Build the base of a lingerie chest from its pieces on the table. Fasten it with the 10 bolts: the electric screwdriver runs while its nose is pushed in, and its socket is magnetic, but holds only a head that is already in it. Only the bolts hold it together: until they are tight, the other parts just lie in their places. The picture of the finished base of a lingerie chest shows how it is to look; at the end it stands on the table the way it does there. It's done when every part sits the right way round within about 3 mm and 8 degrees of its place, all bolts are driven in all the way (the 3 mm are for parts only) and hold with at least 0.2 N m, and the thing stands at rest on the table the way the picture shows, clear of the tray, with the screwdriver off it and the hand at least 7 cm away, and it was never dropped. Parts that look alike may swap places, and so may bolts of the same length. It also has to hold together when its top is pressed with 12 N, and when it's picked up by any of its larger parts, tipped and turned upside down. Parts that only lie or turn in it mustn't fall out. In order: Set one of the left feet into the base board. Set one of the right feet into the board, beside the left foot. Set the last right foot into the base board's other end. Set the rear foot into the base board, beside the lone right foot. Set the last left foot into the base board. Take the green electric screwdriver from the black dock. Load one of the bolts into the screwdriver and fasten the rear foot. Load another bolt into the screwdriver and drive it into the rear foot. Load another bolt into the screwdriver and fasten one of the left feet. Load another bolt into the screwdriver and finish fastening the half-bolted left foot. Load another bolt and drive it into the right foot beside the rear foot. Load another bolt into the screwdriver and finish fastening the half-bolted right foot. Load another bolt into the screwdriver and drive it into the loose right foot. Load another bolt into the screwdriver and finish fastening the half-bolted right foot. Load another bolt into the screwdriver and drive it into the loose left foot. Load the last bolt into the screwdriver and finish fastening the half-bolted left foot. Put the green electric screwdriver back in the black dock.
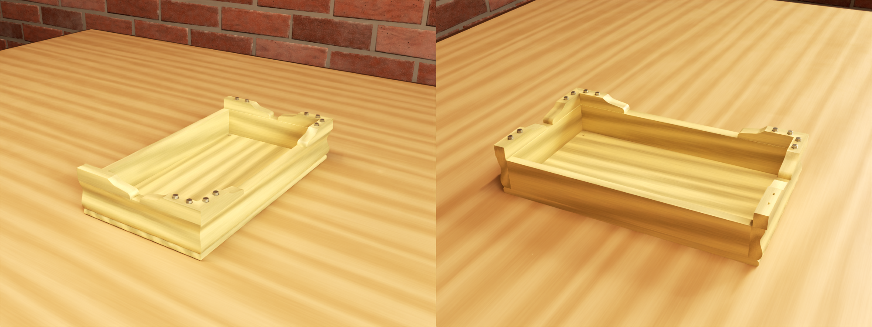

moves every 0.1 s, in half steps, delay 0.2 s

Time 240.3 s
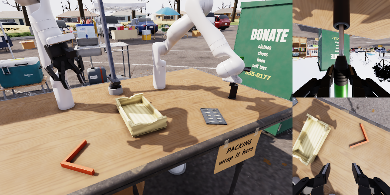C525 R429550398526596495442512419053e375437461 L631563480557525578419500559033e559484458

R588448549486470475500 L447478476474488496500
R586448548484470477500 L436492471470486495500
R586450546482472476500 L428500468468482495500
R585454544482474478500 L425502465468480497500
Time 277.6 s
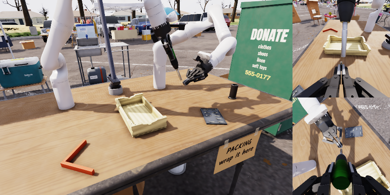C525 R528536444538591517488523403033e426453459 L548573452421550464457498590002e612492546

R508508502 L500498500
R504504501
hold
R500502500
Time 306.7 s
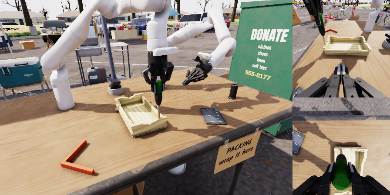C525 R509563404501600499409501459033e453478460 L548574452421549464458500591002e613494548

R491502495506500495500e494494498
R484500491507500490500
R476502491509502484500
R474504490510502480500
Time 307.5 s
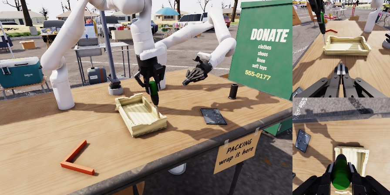C525 R503562401518598507410519460033e444468458 L548574452421549463458500591002e613494548

R472512488513500477500
R474512488511498478500
R478508491509498484500
R481500494506500487500
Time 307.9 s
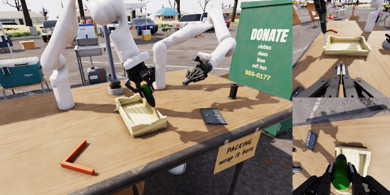C525 R497564398535592516416539463033e436462451 L548574452421549464458500591002e613494548

R484490497504498493500
R488476499501496496500e490494497
R498466506497492497500
R510462522493486496500
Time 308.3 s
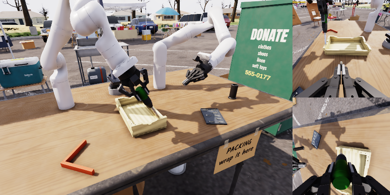C525 R493565397544587520420549464033e431459446 L548574452421549464458500591002e613494548

R524460538488480497500
R536462548486474498500
R546460555484470497500
R548464558482468497500
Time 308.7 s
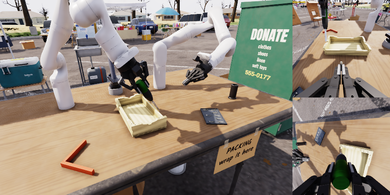C525 R495558401544587520425549454033e428456450 L548574452421549464458500591002e613494548

R548460562483468495500e494490542
R546462562483468495500
R546462564483468495500
R548460562485468495500
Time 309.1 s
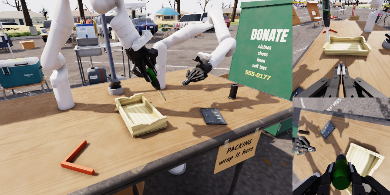C525 R503551412542588519437544436033e427454458 L548574452421549464458500591002e613494548

R548460562485468495500
R547462560484468497500
R548464562484466497500
R547466560485468495500e515510525
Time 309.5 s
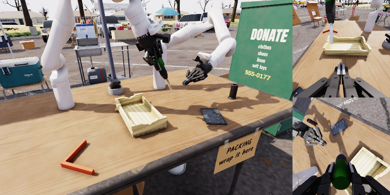C525 R514542426540590518459535416033e426453464 L548574452421549464458500591002e613494548

R542476550487474496500
R536486540490478497500
R529500529494484498500
R520508518497492497500
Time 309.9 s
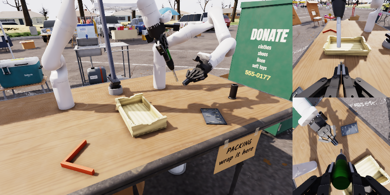C525 R523535439538591517480526406033e428454470 L548574452421549464458500591002e613494548

R512510508499498498500
R507512504
R505510504
hold
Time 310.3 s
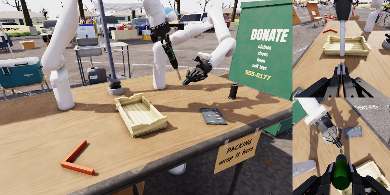C525 R528536443538591516487523403033e431456471 L548574452421549464458500591002e613494548

R500500500
hold
R500498500
hold
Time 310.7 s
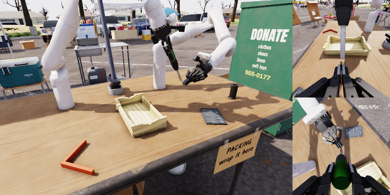C525 R528538444538591517487523404033e432457471 L548574452421549464458500591002e613494548

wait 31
R508498500
R515498500
R510502501
L500498500
hold
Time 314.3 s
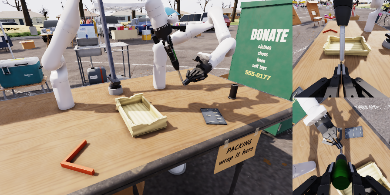C525 R530538444538591517487523404033e433458471 L548574452421549464458500591002e613494548

R502500501
hold
R502502501
R500502500
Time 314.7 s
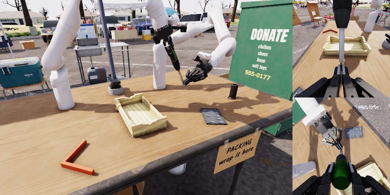C525 R530538444538591517487523404033e433458471 L548573452421549464458500591002e613494548

R502504501502502501500
R500502500509518505500
R500502500517538507500
R499502502521548508500e509508519
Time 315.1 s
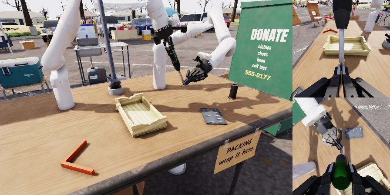C525 R531539444538591517487523404033e433458471 L548574452421549464458500591002e613494548

R499502502522550509500
R501502502522550511500
R500498500522552511500
R500500500522552511500
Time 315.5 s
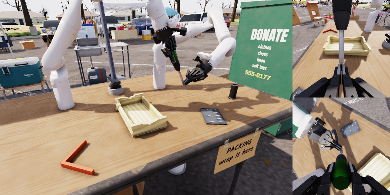C525 R531539444538591517456534417033e435459473 L548574452421549464458500591002e613494548

R500500500522550509500e508506515
R500500500522548509500
R500500500517538507500 L500500500
R501498502507518504500
